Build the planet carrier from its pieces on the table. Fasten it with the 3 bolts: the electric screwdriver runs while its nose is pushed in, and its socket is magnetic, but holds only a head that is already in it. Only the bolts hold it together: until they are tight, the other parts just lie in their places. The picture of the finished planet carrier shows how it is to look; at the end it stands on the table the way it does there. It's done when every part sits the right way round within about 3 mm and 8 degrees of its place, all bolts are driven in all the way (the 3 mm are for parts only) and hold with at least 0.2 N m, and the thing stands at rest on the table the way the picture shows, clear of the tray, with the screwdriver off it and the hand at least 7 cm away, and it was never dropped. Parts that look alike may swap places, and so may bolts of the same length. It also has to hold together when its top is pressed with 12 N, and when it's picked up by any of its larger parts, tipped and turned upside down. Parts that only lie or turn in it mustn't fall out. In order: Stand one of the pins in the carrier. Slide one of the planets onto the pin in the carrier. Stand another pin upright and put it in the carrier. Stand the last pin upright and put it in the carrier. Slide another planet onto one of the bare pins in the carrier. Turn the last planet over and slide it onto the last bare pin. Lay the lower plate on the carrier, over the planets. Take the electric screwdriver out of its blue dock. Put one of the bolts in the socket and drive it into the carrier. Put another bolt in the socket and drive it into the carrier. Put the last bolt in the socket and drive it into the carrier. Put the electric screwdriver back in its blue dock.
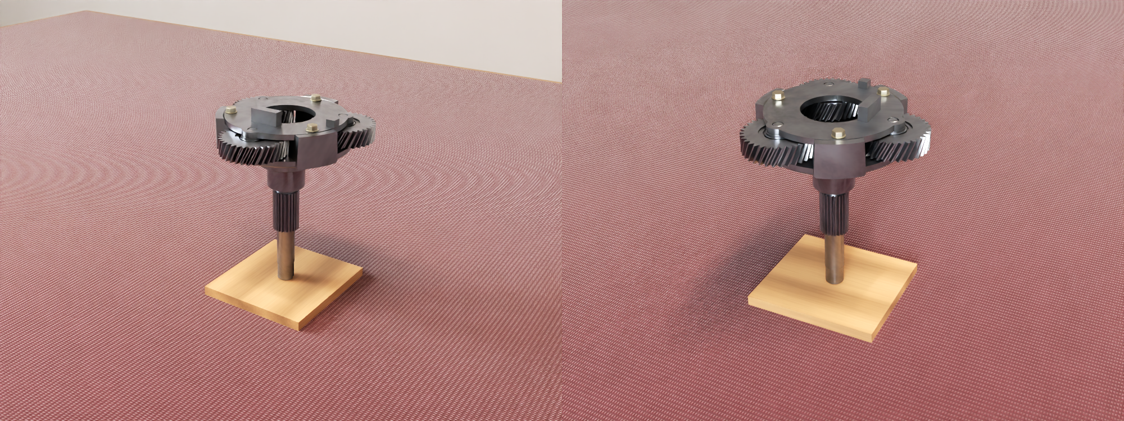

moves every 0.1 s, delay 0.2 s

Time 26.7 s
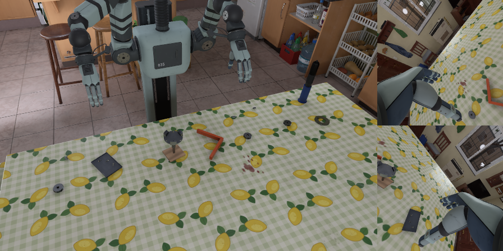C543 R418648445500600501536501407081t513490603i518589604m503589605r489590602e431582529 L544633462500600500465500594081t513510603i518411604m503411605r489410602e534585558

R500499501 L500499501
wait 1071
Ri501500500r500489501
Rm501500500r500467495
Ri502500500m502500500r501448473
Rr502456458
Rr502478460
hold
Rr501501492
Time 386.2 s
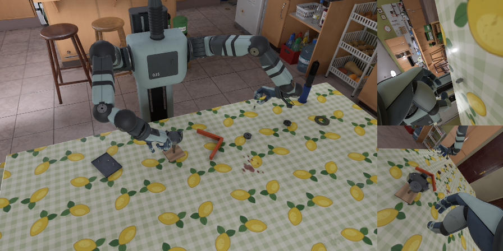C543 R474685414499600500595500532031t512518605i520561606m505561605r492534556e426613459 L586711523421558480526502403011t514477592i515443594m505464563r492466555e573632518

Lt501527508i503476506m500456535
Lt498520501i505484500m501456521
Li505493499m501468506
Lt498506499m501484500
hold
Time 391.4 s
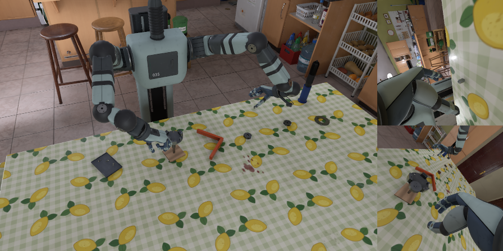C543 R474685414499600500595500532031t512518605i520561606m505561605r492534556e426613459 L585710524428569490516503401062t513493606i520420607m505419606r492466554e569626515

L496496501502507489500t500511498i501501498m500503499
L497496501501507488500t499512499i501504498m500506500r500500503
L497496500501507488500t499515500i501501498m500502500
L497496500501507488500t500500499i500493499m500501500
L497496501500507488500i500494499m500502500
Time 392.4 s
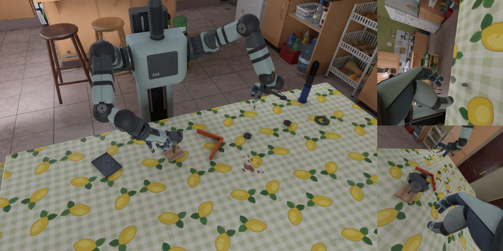C543 R474685414499600500595500532031t512518605i520561606m505561605r492534556e426613459 L583707524465593506491503400036t513483604i520432605m505437605r492466555e558608518

L498497499495509482500t500497500i500505500m500505500
L498500499494509483500t500499500i500502500m500501500
L499507499495507487500t500490498i499505499m500505499r500500499
L499513499497504491500t501479493i499511497m500510496r500500498
L499514500499502496500t502473489i498514495m499514494r500500497
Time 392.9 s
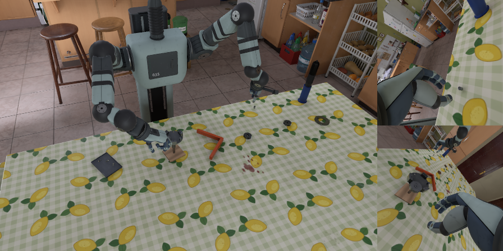C543 R474684414499600500595500532031t512518605i520561606m505561605r492534556e426613459 L584707523496600501475500403023t513478604i520442605m505443605r492466555e553601522

L499511501t499507502i501497501m500497501r500500501
L499506502
hold
hold
hold
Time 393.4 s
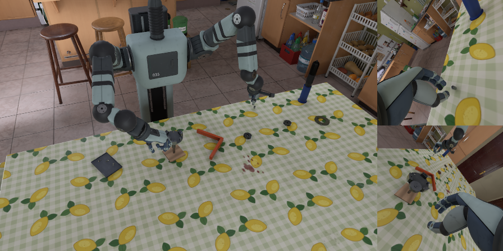C543 R474685414499600500595500532031t512518605i520561606m505561605r492534556e426613459 L584712523499600500474500404019t512475604i520444605m505444605r492466555e554604520

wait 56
L500500500
L501501500
L501503501
L502504501
L502504501
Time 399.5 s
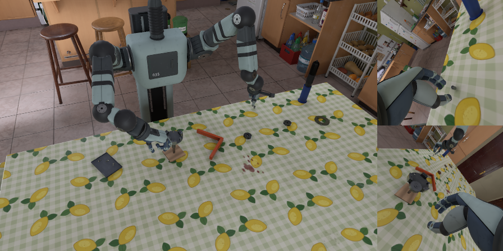C543 R474685414499600500595500532031t512518605i520561606m505561605r492534556e426613459 L584713523499600500474500404022t512478605i520443605m505444605r492466555e555604519

L502504501
L503504501
L503505501
L502505501
L501504501
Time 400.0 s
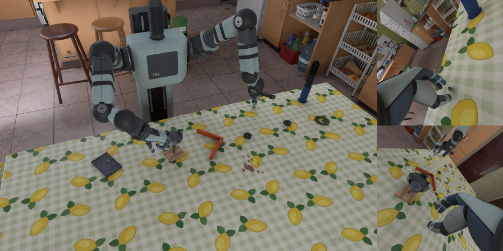C543 R474685414499600500595500532031t512518605i520561606m505561605r492534556e426613459 L586715523499600500474500404022t512478605i520443605m505444605r492466555e556606518

L501504501
L500505501
L499505501
L499505500
L499504500
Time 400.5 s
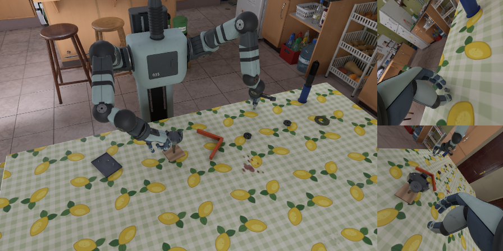C543 R474685414499600500595500532031t512518605i520561606m505561605r492534556e426613459 L586718523499600500474500403022t512478605i520443605m505444605r492466555e558609517

L499503501
L499502501
hold
hold
hold
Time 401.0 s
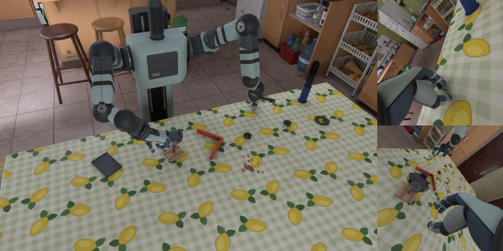C543 R474685414499600500595500532031t512518605i520561606m505561605r492534556e426613459 L586720523499600500474500403022t512478605i520443605m505444605r492466555e558610516

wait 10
Lt500499500i500501500m500501500
L500497501
L500496501t500497500i500503500m500503500
Lt501496499i500502500m500501500
Lt501492498i499504499m500503499r500500498
Lt501491498i499504499m500503499
Lt500494499r500500497
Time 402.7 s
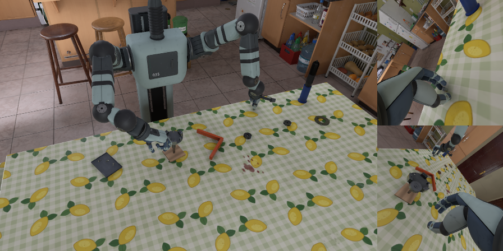C543 R474685414499600500595500532031t512518605i520561606m505561605r492534556e426613459 L586719523499600500474500403015t513474604i520446605m505446605r492466555e558609517

Lt500496499
Li500502500m500502500r500500498
Lt500497500r500500498
Lt500498500r500500498
Lt500497499i500502499m500502499r500500498
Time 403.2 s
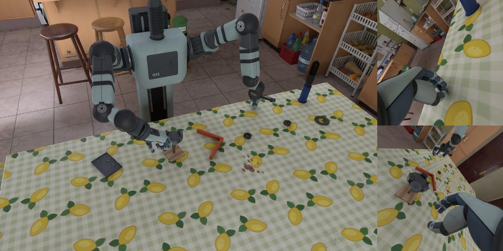C543 R474685414499600500595500532031t512518605i520561606m505561605r492534556e426613459 L586719523499600500474500403005t513467603i519450605m505449604r492466551e558609517

Li500503499r500500498
Lt500497499r500499498
Lm500502500
Lr500499499
Lt501497499r500499499
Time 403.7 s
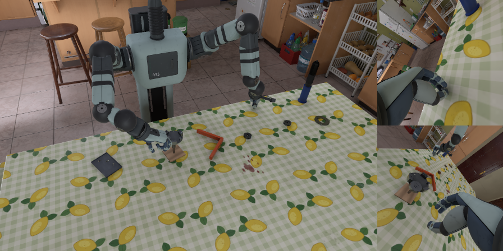C543 R474685414499600500595500532031t512518605i520561606m505561605r492534556e426613459 L586719523499600500474500404004t513466603i520451604m505450604r492465548e558609517

hold
Lr500499499
hold
hold
hold
hold
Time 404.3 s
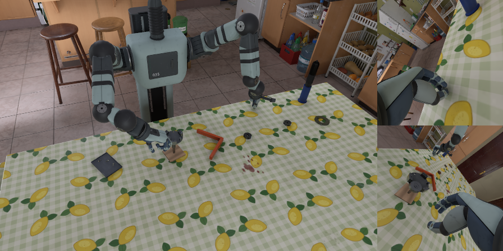C543 R474685414499600500595500532031t512518605i520561606m505561605r492534556e426613459 L586719523499600500474500403003t513466603i520451604m505451604r492464547e558609517

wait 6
Lt501496499
hold
hold
hold
Li499503500
hold
hold
hold
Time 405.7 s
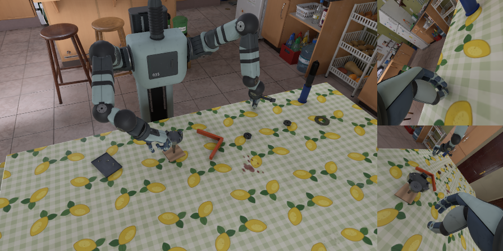C543 R474685414499600500595500532031t512518605i520561606m505561605r492534556e426613459 L586719523499600500474500403003t513466603i520450605m505451604r492464547e558609517

Lt501496499i500504499m500502500
hold
Lt501495499
Lm500502499
hold
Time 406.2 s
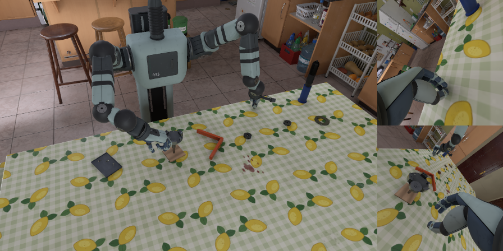C543 R474685414499600500595500532031t512518605i520561606m505561605r492534556e426613459 L586719523499600500474500403003t513466603i520451605m505451605r492464547e558609517

Lt501494498i499504499m500503499
hold
hold
hold
hold
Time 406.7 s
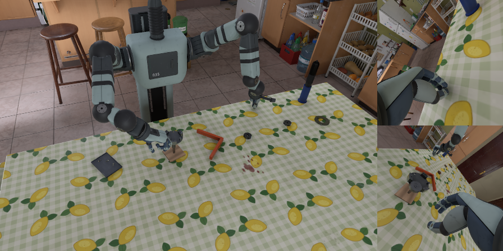C543 R474685414499600500595500532031t512518605i520561606m505561605r492534556e426613459 L586719523499600500474500403002t514466603i520451605m505452605r492464547e558609517

hold
hold
hold
hold
Lm500502499
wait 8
L499499501
Li499505498
L499497500
L499495500
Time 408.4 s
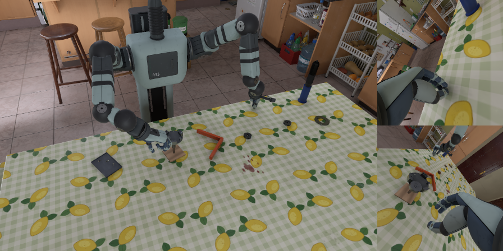C543 R474685414499600500595500532031t512518605i520561606m505561605r492534556e426613459 L586719523499600500474500403002t514466603i520452605m505452605r492464547e558609517

L499492500500501499500i499504499
L498488500
L494486497500505500500
L488485494500509500500
L482487490500513500500
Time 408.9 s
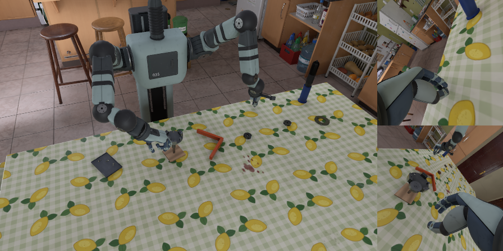C543 R474685414499600500595500532031t512518605i520561606m505561605r492534556e426613459 L585715522499600500470500404002t514466603i520452605m505452605r492464547e555605518

L477490486500516500500
L476492484500518500500
L476492484500519500500
L476492485500519500500m500502500
L475492485500519500500
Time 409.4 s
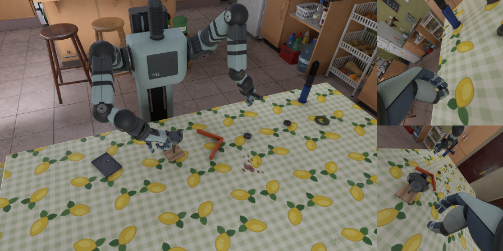C543 R474685414499600500595500532031t512518605i520561606m505561605r492534556e426613459 L574709514500600500444500417002t514466603i520452605m505452605r492464547e543599516

L475492484500519501500
L475492484499519501500
L475492484499519500500
L476492484500519500500
L476493484500519500500
